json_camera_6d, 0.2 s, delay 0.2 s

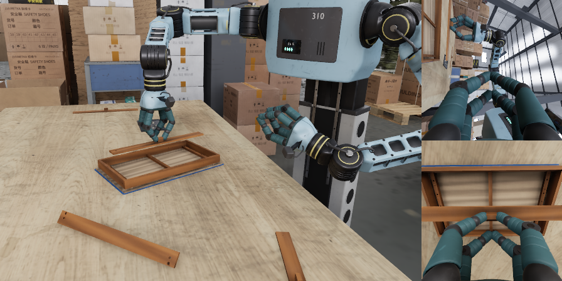R -157 -16 1013, -2 95 32, -78 19 -59, 12, tips 19 -14 131, 19 14 131, -19 5 130, -19 -5 130. L 143 -64 888, -74 -52 42, 15 -75 -65, 0, tips 19 2 130, 19 -7 131, -19 -5 130, -19 5 130. Base. Camera 411, 2 -95 -32
{"right": {"position": [-0.157, -0.016, 1.013], "rotation": [0.622, 0.265, -0.737, -0.783, 0.186, -0.594], "gripper": 0.012, "thumb": [0.019, -0.014, 0.131], "index": [0.019, 0.014, 0.131], "middle": [-0.019, 0.005, 0.130], "ring": [-0.019, -0.005, 0.130]}, "left": {"position": [0.143, -0.064, 0.888], "rotation": [-0.651, 0.414, -0.636, 0.155, -0.748, -0.645], "gripper": 0.000, "thumb": [0.019, 0.002, 0.130], "index": [0.019, -0.007, 0.131], "middle": [-0.019, -0.005, 0.130], "ring": [-0.019, 0.005, 0.130]}, "base": [0.000, 0.000, 0.000]}

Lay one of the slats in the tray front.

{"right": {"position": [-0.160, 0.001, 1.024], "rotation": [0.622, 0.265, -0.737, -0.783, 0.186, -0.594], "gripper": 0.000, "thumb": [0.019, 0.000, 0.125], "index": [0.019, -0.009, 0.119], "middle": [-0.019, -0.013, 0.119], "ring": [-0.019, 0.013, 0.119]}, "left": {"position": [0.143, -0.064, 0.888], "rotation": [-0.651, 0.412, -0.637, 0.157, -0.749, -0.644], "gripper": 0.000, "thumb": [0.019, -0.023, 0.113], "index": [0.019, 0.032, 0.099], "middle": [-0.019, 0.032, 0.100], "ring": [-0.019, -0.031, 0.100]}, "base": [0.000, 0.000, 0.000]}
